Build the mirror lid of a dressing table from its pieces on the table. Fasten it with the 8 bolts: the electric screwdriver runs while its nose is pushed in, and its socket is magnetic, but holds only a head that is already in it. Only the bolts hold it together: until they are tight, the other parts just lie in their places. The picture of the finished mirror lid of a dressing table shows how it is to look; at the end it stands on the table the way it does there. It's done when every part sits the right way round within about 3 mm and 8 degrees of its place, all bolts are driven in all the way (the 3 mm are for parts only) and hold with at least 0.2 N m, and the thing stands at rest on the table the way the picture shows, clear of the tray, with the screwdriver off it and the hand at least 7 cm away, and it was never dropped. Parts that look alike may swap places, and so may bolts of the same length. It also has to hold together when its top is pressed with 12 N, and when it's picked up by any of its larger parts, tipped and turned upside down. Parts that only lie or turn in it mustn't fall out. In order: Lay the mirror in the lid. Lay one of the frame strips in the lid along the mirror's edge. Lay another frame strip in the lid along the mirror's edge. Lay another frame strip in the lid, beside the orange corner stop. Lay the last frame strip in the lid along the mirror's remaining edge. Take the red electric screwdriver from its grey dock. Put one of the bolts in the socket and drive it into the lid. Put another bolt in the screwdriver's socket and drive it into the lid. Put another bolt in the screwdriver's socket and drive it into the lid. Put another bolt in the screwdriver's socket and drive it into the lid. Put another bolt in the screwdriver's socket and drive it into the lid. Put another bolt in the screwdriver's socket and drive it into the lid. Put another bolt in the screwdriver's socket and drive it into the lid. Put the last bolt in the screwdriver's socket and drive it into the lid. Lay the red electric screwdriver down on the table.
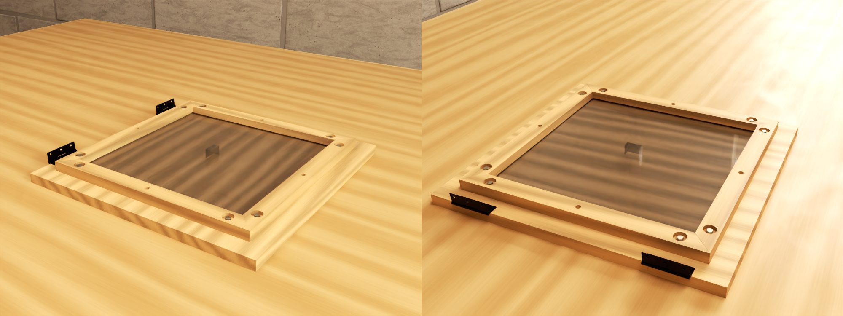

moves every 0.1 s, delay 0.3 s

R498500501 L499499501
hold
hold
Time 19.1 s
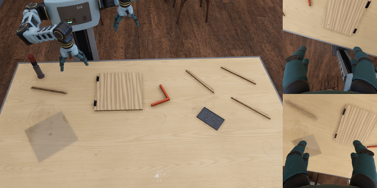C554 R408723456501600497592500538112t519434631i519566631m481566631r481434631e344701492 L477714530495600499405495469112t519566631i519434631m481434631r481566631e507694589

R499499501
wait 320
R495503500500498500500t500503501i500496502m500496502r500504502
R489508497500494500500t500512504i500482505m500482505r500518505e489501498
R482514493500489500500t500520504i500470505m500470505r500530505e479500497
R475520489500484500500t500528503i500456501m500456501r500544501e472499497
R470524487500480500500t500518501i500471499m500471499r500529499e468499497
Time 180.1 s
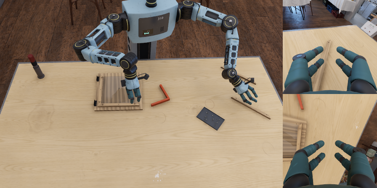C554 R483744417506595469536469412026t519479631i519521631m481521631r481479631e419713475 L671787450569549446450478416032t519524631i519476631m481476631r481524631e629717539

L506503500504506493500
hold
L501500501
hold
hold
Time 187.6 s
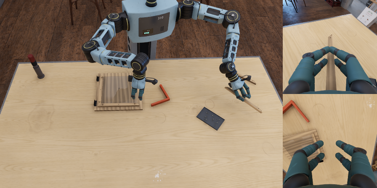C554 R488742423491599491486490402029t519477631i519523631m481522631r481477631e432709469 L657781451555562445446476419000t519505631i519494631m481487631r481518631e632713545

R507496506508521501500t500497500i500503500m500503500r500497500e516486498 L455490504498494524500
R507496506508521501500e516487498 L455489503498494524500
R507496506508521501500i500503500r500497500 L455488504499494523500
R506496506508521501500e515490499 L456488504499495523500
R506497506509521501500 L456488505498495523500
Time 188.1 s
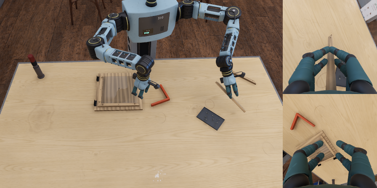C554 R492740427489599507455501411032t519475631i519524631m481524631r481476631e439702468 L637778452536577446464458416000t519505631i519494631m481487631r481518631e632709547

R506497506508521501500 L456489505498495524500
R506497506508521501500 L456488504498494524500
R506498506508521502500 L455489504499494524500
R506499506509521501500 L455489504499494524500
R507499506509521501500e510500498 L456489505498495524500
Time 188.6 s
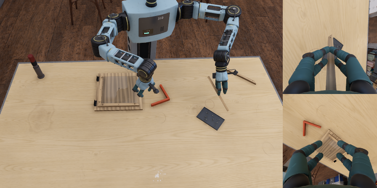C554 R496738431492597523429511431036t519474631i519526631m481525631r481474631e444698467 L616774454512583446488447416000t519505631i519494631m481487631r481518631e633708549

R507499506508521501500 L457489506498495524500
R507499506508521502500 L457490506498495524500
R506500506508521501500 L456491506498495523500
R506500506508521501500 L455490505498494523500
R506500507508522501500 L455491505498494524500
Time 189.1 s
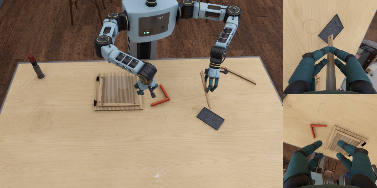C554 R500737434500593537410516459036t519474631i519526631m481526631r481474631e448698466 L596771456488582444515445417000t519505631i519494631m481487631r481518631e633709550

R506500507509521501500 L455490506498495524500
R507500507509521501500 L457490506498495524500
R507500507509521501500 L457490506498495524500
R507500507508521501500 L457490505498495524500
R506501507508521501500 L456491506498495524500e498507494
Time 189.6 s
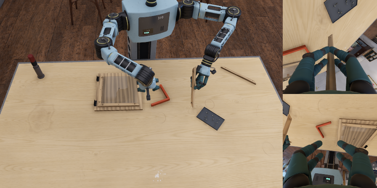C554 R504736437511587547402517492036t519474631i519526631m481526631r481474631e448700466 L575767457466572439539452421000t519505631i519494631m481487631r481518631e634711551

R507501507508521501500 L455490506498494523500
R506500507509522501500 L455491506498494523500
R506500507509522501500 L456491505498495523500
R506500507509521501500 L456491506498495524500
R507501508508520501500e487501502 L456491506498495523500
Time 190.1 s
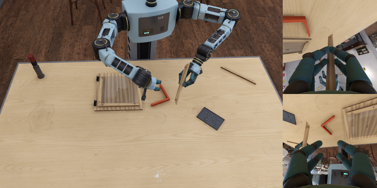C554 R509736439526581552404514526036t519474631i519526631m481526631r481474631e445703466 L555762459450555434560468427000t519505631i519494631m481487631r481518631e633715549

R507503509508519501500 L457491506498495523500
R509509511507516501500 L462491505498495520500
R511515513505512500500 L470493504498496516500
R513519514503507500500 L481495503498497511500
R512519514501504500500
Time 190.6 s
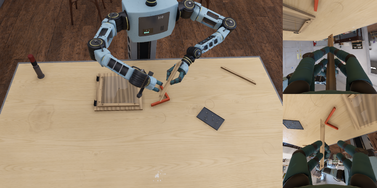C554 R514737442540576552417506556036t519474631i519526631m481526631r481474631e439704467 L535758460439535428573489433000t519505631i519494631m481487631r481518631e630727545

R509515511 L497499502499499503500
R505508507 L499499501
hold
R500500502
hold
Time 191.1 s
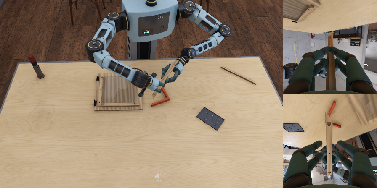C554 R519744447545574550423504563036t519474631i519526631m481526631r481474631e436707467 L528756461438526426576497436000t519505631i519494631m481487631r481518631e626739545

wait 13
R501503502
R503510505501500499500
R505514507
R506515507
R505513507
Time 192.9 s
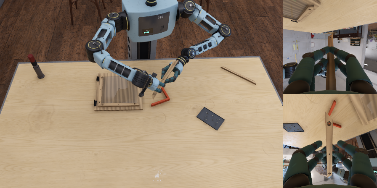C554 R519745447545574550423504563036t519474631i519526631m481526631r481474631e436707467 L528756461438525426576497436000t519505631i519494631m481487631r481518631e626740545

R506511508
R504508507
hold
R501501502
R500500501
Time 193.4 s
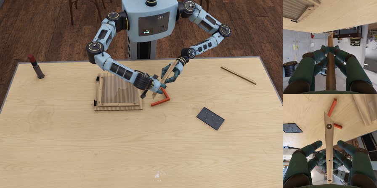C554 R522751450545573551423504563036t519474631i519526631m481526631r481474631e436710467 L528756461438525426576497436000t519505631i519494631m481487631r481518631e626740545

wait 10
Ri500499500r500501500
Rt500504500i500495500m500496500r500505500
hold
Rt500504500i500495500m500496500r500505500
Rt500504500i500495500m500496500r500505500
Rt500504500i500495500m500496500r500505500
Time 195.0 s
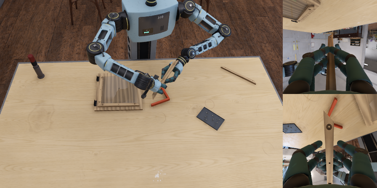C554 R523752451545573551423504563034t519475631i519525631m481525631r481475631e436711467 L528756461438525426576497436000t519505631i519494631m481487631r481518631e626740545

Rt500504500i500495500m500496500r500505500
Rt500504500i500495500m500496500r500505500
Rt500504501i500495500m500496501r500500499
Rt500499501i500501500m500496501
Rt500501500i500497499m500499500r500504499
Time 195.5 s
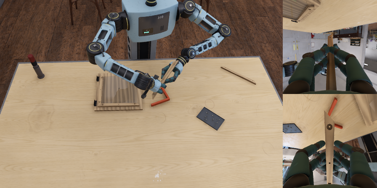C554 R523752451545573551423504563019t519482631i519517631m481518631r481482631e436711467 L528756461438525426576497436000t519505631i519494631m481487631r481518631e626740545

Rt500508497i500487495m500490496r500515496
Rt500515493i500478490m500481490r500524490
Rt500517492i500474487m500476488r500527487
hold
Rm500477488
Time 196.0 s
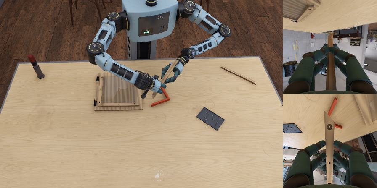C554 R523752451546573551423504563015t519484631i519516631m481515631r481484631e436711467 L528756461438525426576497436000t519505631i519494631m481487631r481518631e626740545

Ri500474487
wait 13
Lt500493496i500514492m500515493r500483493
Lt500507499i500497497m500501497r500495497
Lt500518500i500483499m500489499r500506499
Rm500476488r500525488 Lt500519501i500480501m500488500r500509500
Lt500514501m500488500r500510500
Lm500494500r500505500
Lm500498500
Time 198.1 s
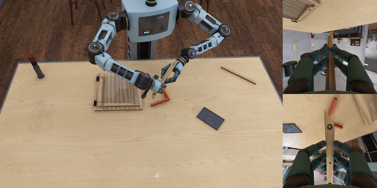C554 R523752451545573551423504563014t519485630i519515631m481515631r481485631e436711467 L528756461438525426576497436005t519512630i519490630m481484630r481518631e626740545

hold
hold
hold
hold
hold
hold
Rm500476487
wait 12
R499497500 L501502503
R496492496 L505510507
R492486493 L513516510
R489481490 L523519509
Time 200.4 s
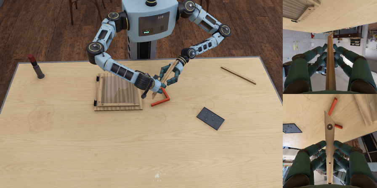C554 R523752451545573551423504563014t519485630i519515631m481515630r481485631e436711467 L528756461438525426576497436035t519526631i519474631m481474631r481526631e626740545

R487480490499499500500 L534517505
R486484492497497501500 L544512498
R485494496495494502500t500515494 L553506492501499500500
R486507504493491504500 L558501489503496501500
R487518510491489505500 L559498489506493502500
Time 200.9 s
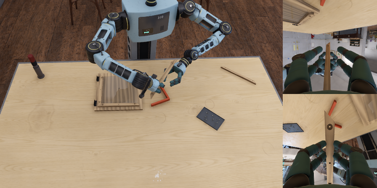C554 R519746447545573551423504563014t519485630i519515631m481515630r481485631e436709467 L535762463438525426576498436035t519526631i519474631m481474631r481526631e629739552

R489524514489487506500 L553495492509488503500
R489525515489486506500 L544493495511485503500
R490526516489486506500 L532493498513483504500
R490526516489487505500 L524492500514482504500
R490527516489487505500 L518492501514482505500
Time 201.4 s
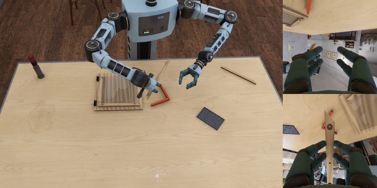C554 R513750449535581548415506552014t519485630i519515631m481515630r481485631e433708468 L559763459443528423581503441035t519526631i519474631m481474631r481526631e635721559

R489527516489487505500 L517492502514482505500
R489526517489487506500 L516492502513482505500
R489526518489486506500 L516492502513483504500
R489526518489486506500 L516492501513483504500
R488527517489486505500 L516492501514483504500
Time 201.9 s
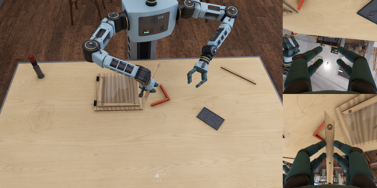C554 R508763456519590538406506532014t519485630i519515631m481515630r481485631e430709469 L571759458462542417593519467035t519526631i519474631m481474631r481526631e636719565

R488527516489487505500 L517492501514482505500
R489527516489487505500 L517492501514482505500
R489526516489487506500 L517491501513482505500
R490525516489487506500 L517491501513482504500
R490523515490488505500 L517490502513482504500
